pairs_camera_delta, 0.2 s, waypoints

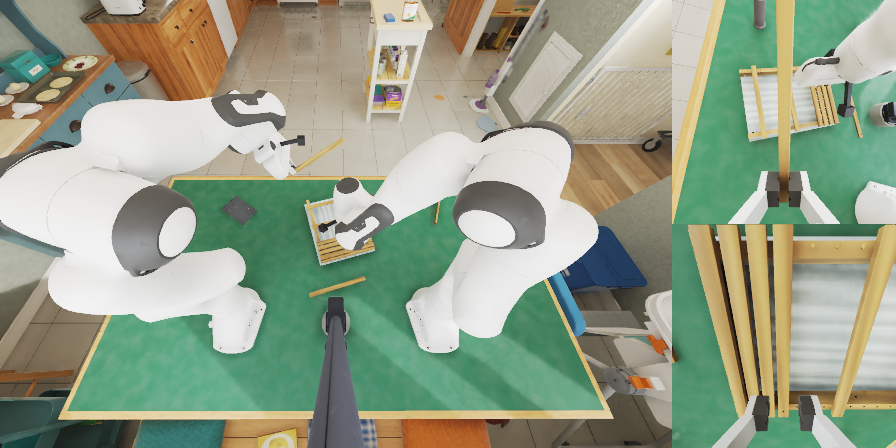R 43 23 902, 3 49 87, -28 -83 48, 24. L -156 -197 801, 53 53 66, 10 74 -67, 7. Head 0 60. Camera 1656, 0 -50 -87

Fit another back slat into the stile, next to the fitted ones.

R: position x=+0 y=+0 z=+0 | L: position x=+12 y=+11 z=-5 rotation rx=-8.5 ry=-0.3 rz=-10.5 grip=-7 | head pan=-0.1 tilt=+0.0
